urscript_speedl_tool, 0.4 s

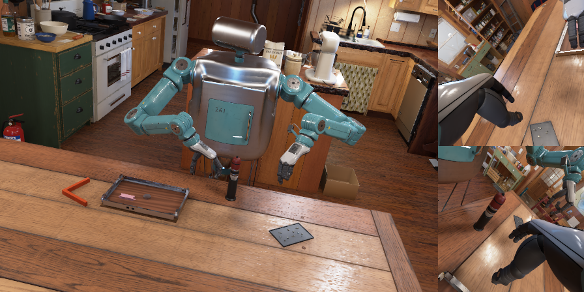R 34 742 1275, 0 100 0, 99 0 -11, 81, tips 15 -1 125, 23 95 126, 6 95 126. L 316 667 1158, 0 100 0, 64 0 77, 15, tips 15 -26 125, 15 -68 125, 6 -43 74. Base. Camera 911, 5 44 90, 99 -12 0

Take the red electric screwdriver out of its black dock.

speedl(in_tool([0.079, 0.164, -0.109, 0.01, -0.01, -0.24]), a=5) # right
rq_move(60) # right
set_thumb([0.000, 0.007, 0.000]) # right
set_index([0.000, -0.006, 0.000]) # right
set_middle([0.000, -0.004, -0.001]) # right
speedl(in_tool([0.000, 0.000, 0.000, 0.00, 0.00, 0.00]), a=5) # left
rq_move(216) # left
set_thumb([0.000, 0.000, 0.000]) # left
set_index([0.000, 0.000, 0.000]) # left
set_middle([0.000, 0.000, 0.000]) # left
set_base([0.000, 0.000, 0.000])
